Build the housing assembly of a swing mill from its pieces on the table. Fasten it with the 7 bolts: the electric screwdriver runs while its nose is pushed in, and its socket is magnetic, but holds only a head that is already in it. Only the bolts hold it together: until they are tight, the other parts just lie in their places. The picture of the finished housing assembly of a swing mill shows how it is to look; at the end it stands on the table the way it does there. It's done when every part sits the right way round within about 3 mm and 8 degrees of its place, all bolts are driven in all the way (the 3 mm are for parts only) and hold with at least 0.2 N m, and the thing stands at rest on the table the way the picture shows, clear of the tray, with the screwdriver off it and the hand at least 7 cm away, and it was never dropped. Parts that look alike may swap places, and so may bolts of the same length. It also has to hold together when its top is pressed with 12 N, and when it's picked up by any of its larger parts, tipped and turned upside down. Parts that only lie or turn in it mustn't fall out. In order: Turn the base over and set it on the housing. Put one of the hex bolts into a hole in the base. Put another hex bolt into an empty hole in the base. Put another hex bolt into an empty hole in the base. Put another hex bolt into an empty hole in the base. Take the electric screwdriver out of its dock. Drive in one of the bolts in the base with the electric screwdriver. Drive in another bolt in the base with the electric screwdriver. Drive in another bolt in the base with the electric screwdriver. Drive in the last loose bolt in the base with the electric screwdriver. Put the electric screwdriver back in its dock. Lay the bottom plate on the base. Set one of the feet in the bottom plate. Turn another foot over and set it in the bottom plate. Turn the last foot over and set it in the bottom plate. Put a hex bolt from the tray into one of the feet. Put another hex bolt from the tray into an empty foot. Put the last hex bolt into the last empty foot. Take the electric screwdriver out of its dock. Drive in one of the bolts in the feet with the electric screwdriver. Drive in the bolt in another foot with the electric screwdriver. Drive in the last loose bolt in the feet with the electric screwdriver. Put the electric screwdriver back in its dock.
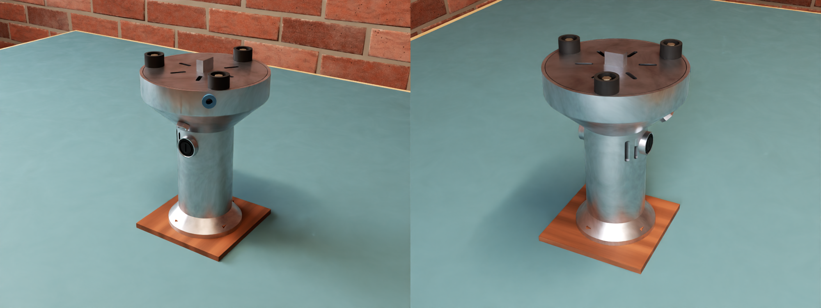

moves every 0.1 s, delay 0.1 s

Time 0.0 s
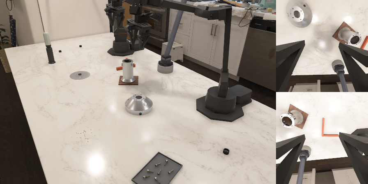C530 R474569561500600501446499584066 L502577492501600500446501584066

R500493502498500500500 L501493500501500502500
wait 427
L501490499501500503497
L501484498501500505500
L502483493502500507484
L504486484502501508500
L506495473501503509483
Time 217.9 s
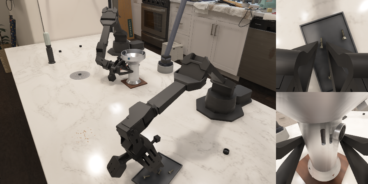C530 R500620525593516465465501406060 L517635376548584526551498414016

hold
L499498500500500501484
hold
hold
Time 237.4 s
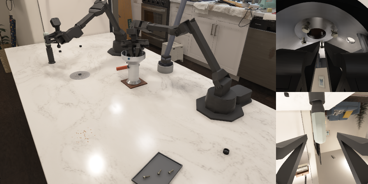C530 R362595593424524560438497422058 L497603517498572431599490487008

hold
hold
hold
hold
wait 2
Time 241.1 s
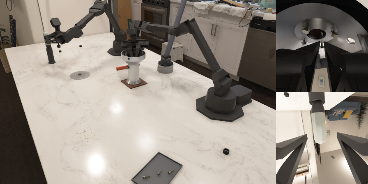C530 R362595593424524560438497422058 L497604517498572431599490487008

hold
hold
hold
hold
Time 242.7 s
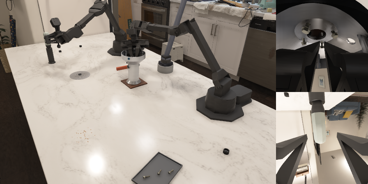C530 R362595593424524560437497422058 L497604517498572431599490487008

hold
hold
hold
hold
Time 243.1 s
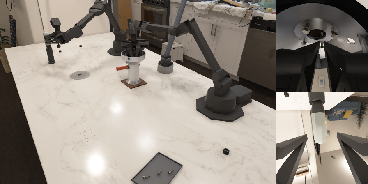C530 R362595593424524560437497422058 L497604517498572431599490487008

hold
hold
hold
hold
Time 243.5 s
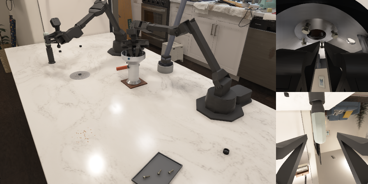C530 R362595593424524560437497422058 L497604517498572431599490487008

hold
L500491500501500502500
L500486500502500503514
L500485500502500503504
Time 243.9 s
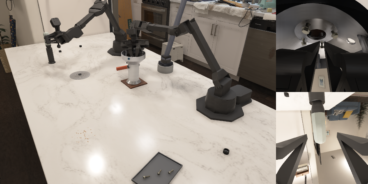C530 R362595593424524560437497422058 L497604517498572431599490487009

hold
L500486501
L500487503501500502500
L500482507
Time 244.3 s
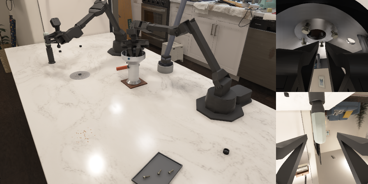C530 R362595593424524560437497422058 L497604517499572431599490487012

L501475510501500502505
L502462510504500505500
L502447507507500508506
L503438503510500512500
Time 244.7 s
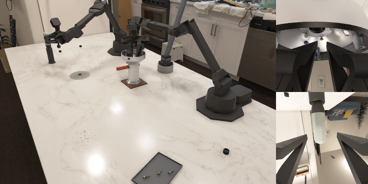C530 R362595593424524560437497422058 L497597520497573432599492487023

L504432499512500514506
R499491500 L504427494514499516500
L503426490515499516506
L503430487519502512500
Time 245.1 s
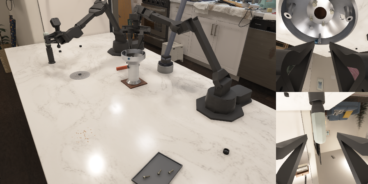C530 R362595593424524560437497422058 L497585520491578438599502487033

L503436485524507507506
L504445485531514499500
L507456485537521493506
L509468483541526488500
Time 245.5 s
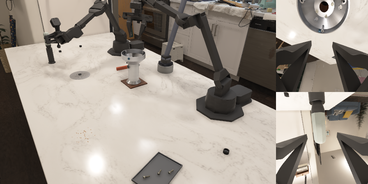C530 R362595593424524560437497422058 L498571517487592464597505477047

L511476481545527487506
L512484481548525487500
L512491483550521488506
L511498487553515490500
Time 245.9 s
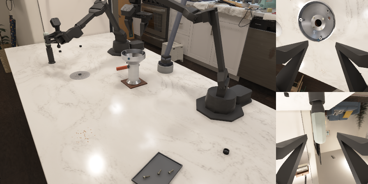C530 R362595593424524560437497422058 L500570513502599512587504451058

L510502491555509491506
L508503495556501493500
L506503497556494494500
L503502498555487495500
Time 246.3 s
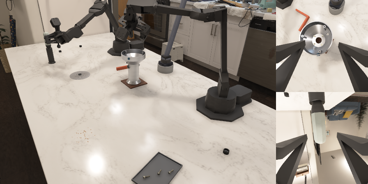C530 R362595593424524560437497422058 L502576511517580557584518450064

L501502498553480496500
L499503497550473498500
L498505497546467498500
L496515496537467495500
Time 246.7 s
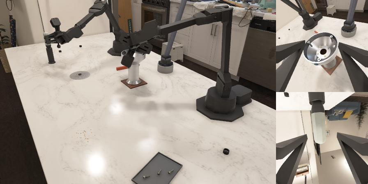C530 R362595593424524560437497422058 L502581511506536593593532482064

L495529495527470491500
L495539495517478487500
L495547496510487484500
L496551498505494483500
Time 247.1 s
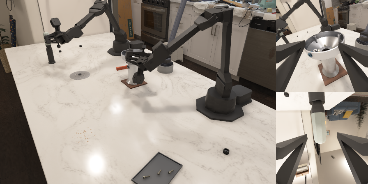C530 R362595593424524560437497422058 L501593510479509597596520519064

L498550501503498484500
L498548504502500486500
L496543506501501488500
L496533507501501491500
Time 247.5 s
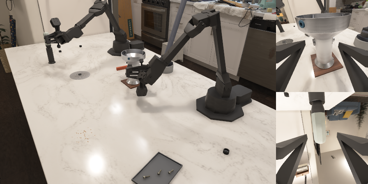C530 R362595593424524560437497422058 L500609510479511597598503521064

L495521506501501495500
L496510504
hold
hold
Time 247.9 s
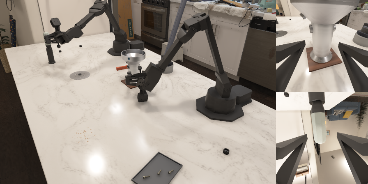C530 R362595593424524560437497422058 L500615512481511597598497520064

hold
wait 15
L496496504
L495497509501500501500
L493498516
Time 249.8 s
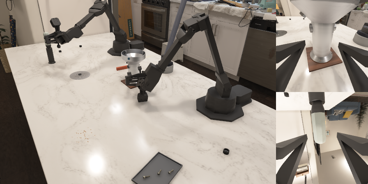C530 R362595593424524560437497422058 L500615512481511598598497520064

L491498524
L490498529
L490498529
L491499528
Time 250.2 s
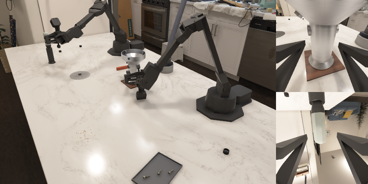C530 R362595593424524560437497422058 L498616518481511598598496519064

L492499526
L492498524
L493497520
L493496515
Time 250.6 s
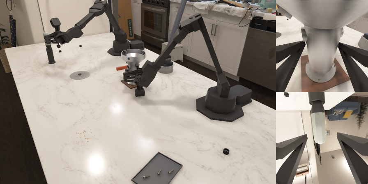C530 R362595593424524560437497422058 L497617526481511598598496519064

hold
hold
hold
hold
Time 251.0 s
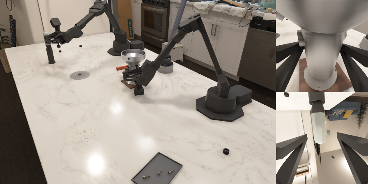C530 R362595593424524560437497422058 L496617529481511598598496519064

L497495502501500501460
L497495502501500501460
L497495502500500501460
L497495502500500501490
L498498502500500501490
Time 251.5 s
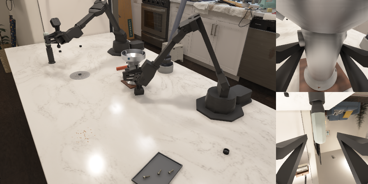C530 R362595593424524560437497422058 L496617529481511598598496519061

L499502501499500500490
L499505501499500499500
hold
L500506501499500500500
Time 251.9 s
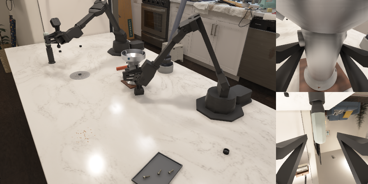C530 R362595593424524560437497422058 L496617529481511598598496519061

hold
hold
L499506501
hold
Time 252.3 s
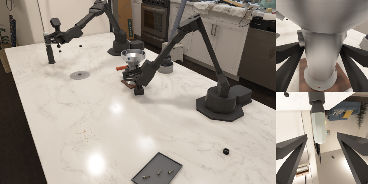C530 R362595593424524560437497422058 L496617529481511598598496519061

hold
hold
hold
hold
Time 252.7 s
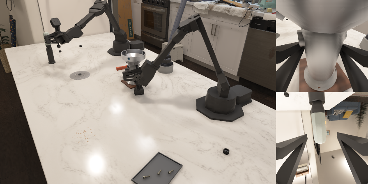C530 R362596593424524560437497422058 L496617529481511598598496519061

hold
hold
hold
hold
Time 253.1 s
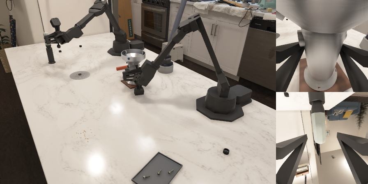C530 R362596593424524560437497422058 L496617529481511598598496519061

hold
hold
hold
hold
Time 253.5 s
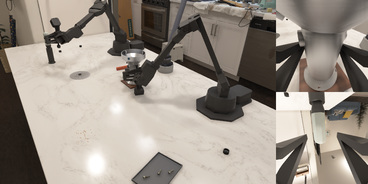C530 R362596593424524560437497422058 L496617529481511598598496519061

hold
hold
hold
hold
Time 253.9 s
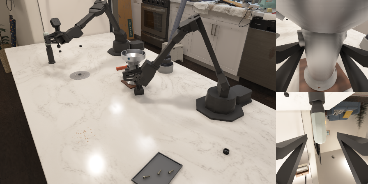C530 R362596593424524560437497422058 L496617529481511598598496519061

hold
hold
hold
hold
hold
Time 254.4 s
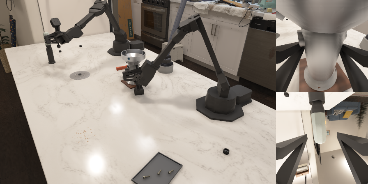C530 R362596593424524560437497422058 L496617529481511598598496519061

hold
hold
hold
hold
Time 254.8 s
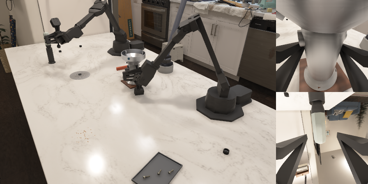C530 R362596593424524560437497422058 L496617529481511598598496519061

hold
hold
hold
hold
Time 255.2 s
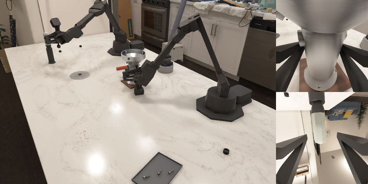C530 R362596593424524560437497422058 L496617529481511598598496519061

hold
hold
hold
hold
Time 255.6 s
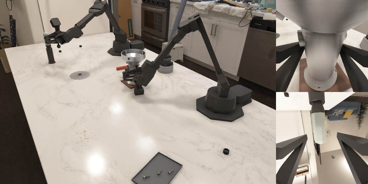C530 R362596593424524560437497422058 L496617529481511598598496519061

hold
hold
hold
hold
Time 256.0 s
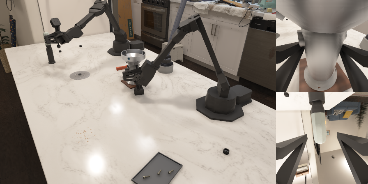C530 R362596593424524560437497422058 L496617529481511598598496519061

hold
hold
hold
hold
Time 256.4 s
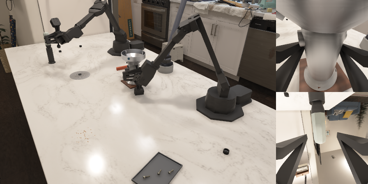C530 R362596593424524560437497422058 L496617529481511598598496519061

hold
hold
hold
hold
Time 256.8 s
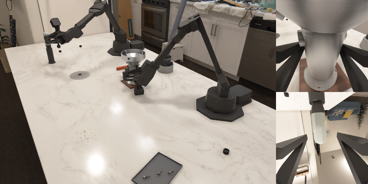C530 R362596593424524560437497422058 L496617529481511598598496519061

hold
hold
hold
hold
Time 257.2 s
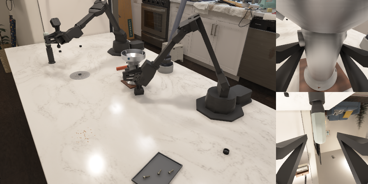C530 R362596593424524560437497422058 L496617529481511598598496519061

hold
hold
hold
hold
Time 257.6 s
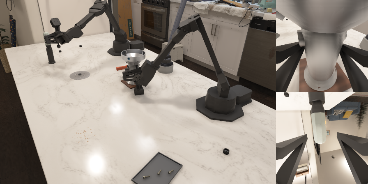C530 R362596593424524560437497422058 L496617529481511598598496519061

hold
hold
hold
hold
hold
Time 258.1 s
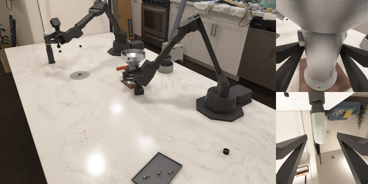C530 R362596593424524560437497422058 L496617529481511598598496519061

hold
hold
hold
hold
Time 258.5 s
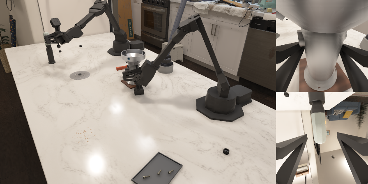C530 R362596593424524560437497422058 L496617529481511598598496519061

hold
hold
hold
hold
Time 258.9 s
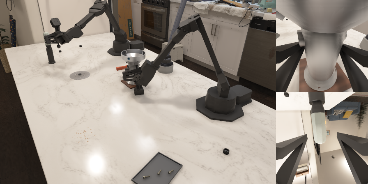C530 R362596593424524560437497422058 L496617529481511598598496519061

hold
hold
hold
R498488504498500503500
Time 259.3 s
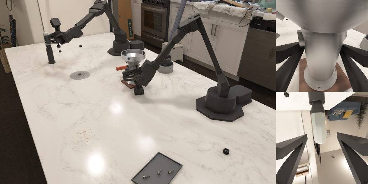C530 R362596593424524560437497422058 L496617529481511598598496519061

R494484510497500503500
R488483518
R479485527
R474486532
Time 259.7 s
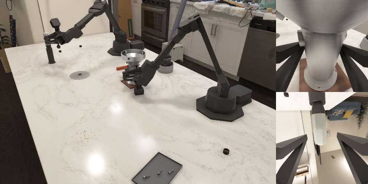C530 R360597595424524560437497422058 L496617529481511598598496519061

R473486533
R477486528
R482483520497499504500
R489481513
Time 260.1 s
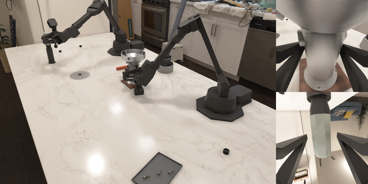C530 R353599603424524560437497422058 L496617529481511598598496519061

hold
hold
R499478503
hold
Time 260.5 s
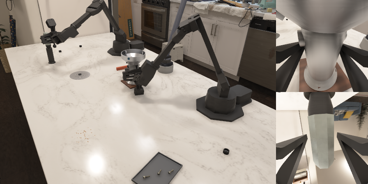C530 R350599606424524560438497422058 L496617529481511598598496519061

R499478503497500504460
R499478502497500504460
R499478502497500504460
R499478502497500504460
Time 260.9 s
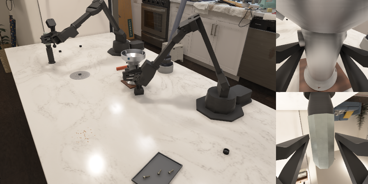C530 R350599606424524560438497422045 L496617529481511598598496519061

R499478502497500504464
hold
R499475502496500504500
R499470502496500505500
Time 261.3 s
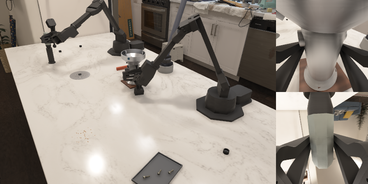C530 R350599606424524560438497422034 L496617529481511598598496519061

R499465502
R499462502
R499461502
R499461502495501506500
